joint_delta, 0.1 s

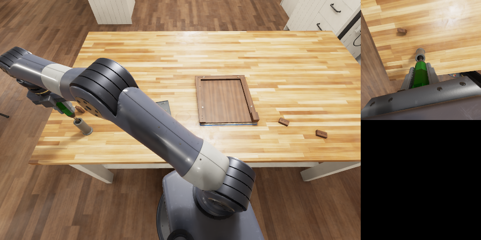R joints -51 61 35 0 84 54, 464 492 941, 0 0 -100, -6 -100 0, 30. Torso joints 471. Base. Camera 7 141 1480, 50 -11 -86, -22 -98 0

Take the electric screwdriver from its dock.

R501482472500546499470 B500500500
